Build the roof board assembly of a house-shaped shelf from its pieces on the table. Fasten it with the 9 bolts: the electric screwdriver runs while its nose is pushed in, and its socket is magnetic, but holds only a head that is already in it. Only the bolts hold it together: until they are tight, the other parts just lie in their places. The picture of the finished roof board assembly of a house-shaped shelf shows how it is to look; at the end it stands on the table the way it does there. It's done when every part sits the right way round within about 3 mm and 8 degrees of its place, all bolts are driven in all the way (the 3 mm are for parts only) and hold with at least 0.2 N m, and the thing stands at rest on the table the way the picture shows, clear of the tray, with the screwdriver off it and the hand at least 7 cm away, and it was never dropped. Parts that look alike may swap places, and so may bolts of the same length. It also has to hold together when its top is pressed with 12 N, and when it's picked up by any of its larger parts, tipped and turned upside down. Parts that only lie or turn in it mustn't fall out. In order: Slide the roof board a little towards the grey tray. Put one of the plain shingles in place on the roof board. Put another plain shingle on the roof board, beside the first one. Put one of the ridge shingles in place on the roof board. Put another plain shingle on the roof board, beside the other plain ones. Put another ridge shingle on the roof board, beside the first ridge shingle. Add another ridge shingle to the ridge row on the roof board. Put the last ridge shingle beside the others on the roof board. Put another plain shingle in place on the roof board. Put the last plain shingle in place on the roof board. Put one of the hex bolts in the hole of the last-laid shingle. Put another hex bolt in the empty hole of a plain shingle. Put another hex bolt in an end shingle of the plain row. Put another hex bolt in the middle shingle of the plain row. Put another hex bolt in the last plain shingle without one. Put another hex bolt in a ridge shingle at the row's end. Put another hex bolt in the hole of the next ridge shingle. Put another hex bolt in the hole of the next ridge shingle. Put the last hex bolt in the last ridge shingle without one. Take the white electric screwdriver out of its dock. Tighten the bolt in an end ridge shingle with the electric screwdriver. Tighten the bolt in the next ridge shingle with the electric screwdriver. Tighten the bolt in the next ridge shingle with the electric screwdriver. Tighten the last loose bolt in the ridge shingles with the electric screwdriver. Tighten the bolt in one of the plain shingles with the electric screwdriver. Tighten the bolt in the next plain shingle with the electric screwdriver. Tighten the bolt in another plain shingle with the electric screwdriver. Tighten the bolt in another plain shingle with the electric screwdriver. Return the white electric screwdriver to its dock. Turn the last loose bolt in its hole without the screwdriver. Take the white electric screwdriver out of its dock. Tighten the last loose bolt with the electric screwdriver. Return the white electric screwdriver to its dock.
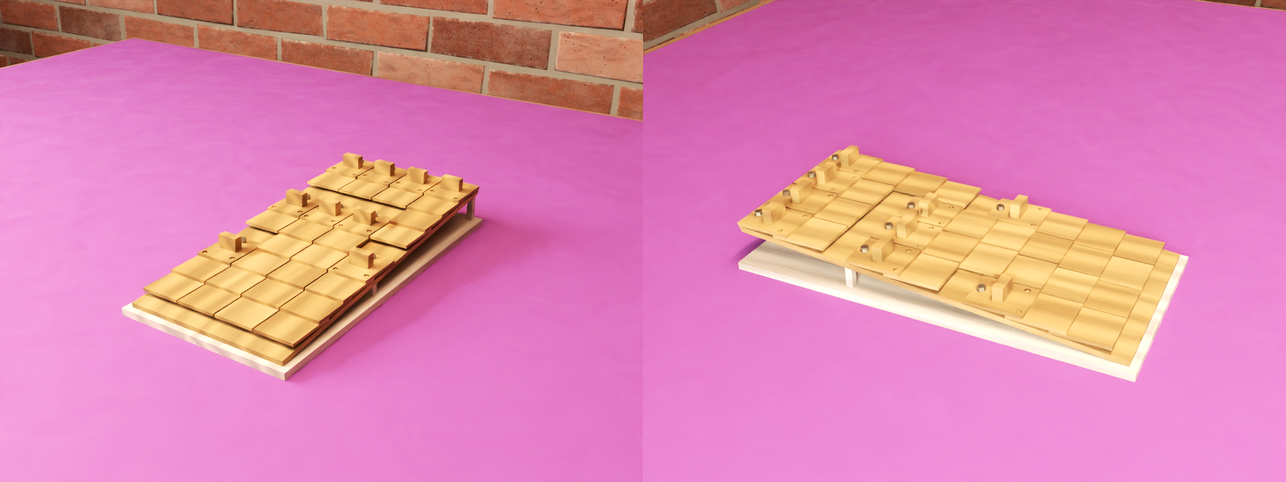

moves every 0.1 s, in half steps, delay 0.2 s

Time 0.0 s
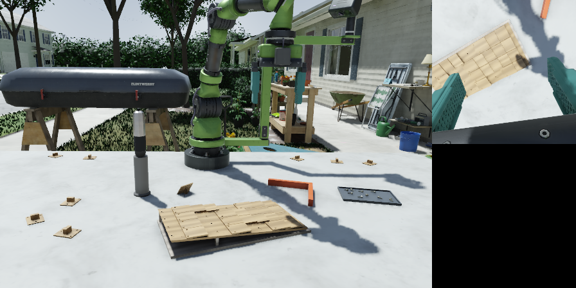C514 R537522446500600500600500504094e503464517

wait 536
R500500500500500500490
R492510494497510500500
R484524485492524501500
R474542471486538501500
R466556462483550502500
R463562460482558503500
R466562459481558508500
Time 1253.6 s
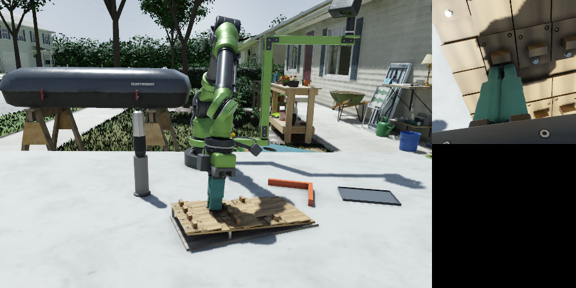C514 R500581426493599487537491408005e507477494

hold
R498524496500498503500
hold
R497524497
R497524497499498502500
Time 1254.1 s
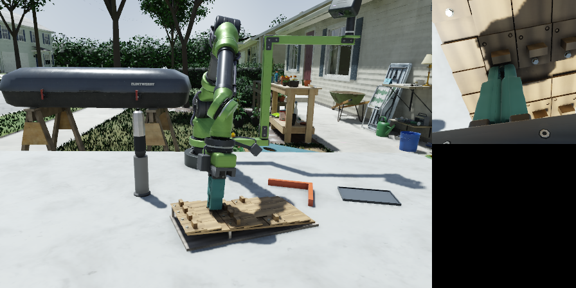C514 R500581425493599487538490408005e507477495

R497524497499496502500
hold
hold
R497524497500498503500
hold
hold
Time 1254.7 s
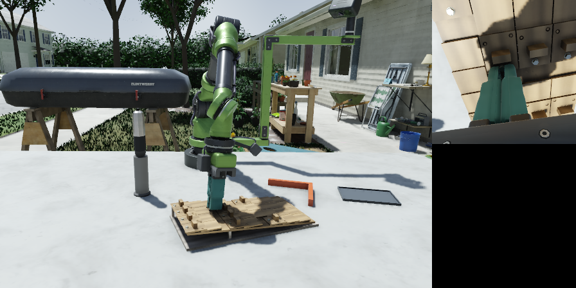C514 R500581425493599487540490409005e506477494

R498526496497498503500
hold
hold
R498526496500496503500
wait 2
R498524496
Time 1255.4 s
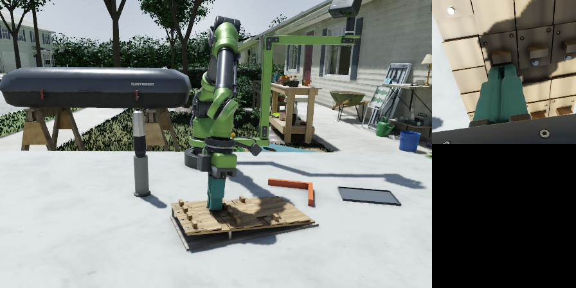C514 R500581425493599487542491410005e506477494

R498524496497498503500
hold
R498524496499496502500
hold
hold
R498524496497498503500
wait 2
R498524496499496502500
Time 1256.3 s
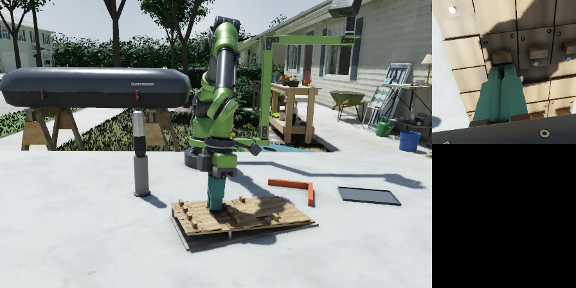C514 R500581425493599487544492410005e506477494

R498522496
hold
hold
R498524496497496503500
hold
hold
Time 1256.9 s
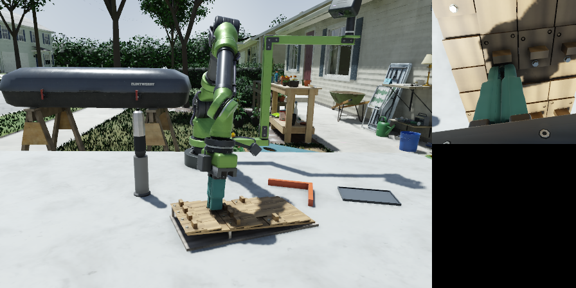C514 R500581425493599487545492411005e506477494

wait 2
R498524499499496502500
hold
R498524496500498503500
R498526496500498503500
hold
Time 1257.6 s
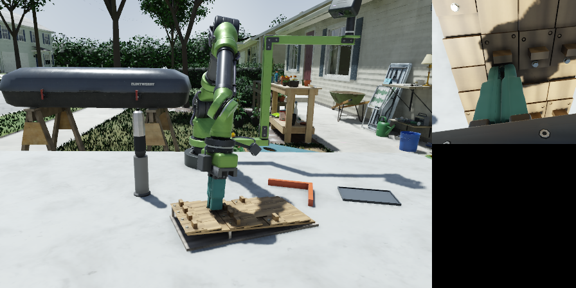C514 R500581425493599486547491412005e506477494

R497526497499498502500
hold
R497524497499498502500
hold
R497524497499496502500
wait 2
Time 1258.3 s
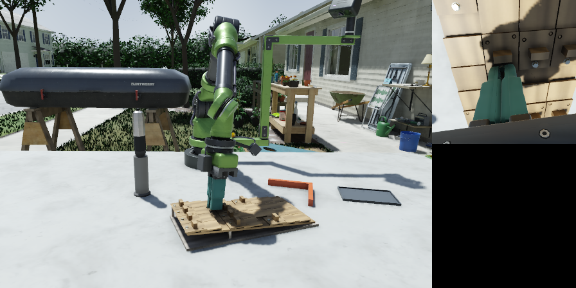C514 R500581425493599487548492413005e506477494

hold
R497526497500498503500
hold
R497526497499496502500
hold
hold
